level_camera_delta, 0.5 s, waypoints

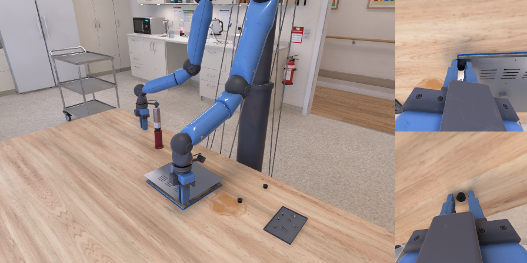R -322 673 1447, 0 100 0, -52 0 86, 30. L -52 645 769, 0 100 0, -51 0 86, 17. Base. Camera 694, 0 44 90, 100 0 0

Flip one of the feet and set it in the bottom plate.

R501499500500500500470 L500500500500500500510 B500501500
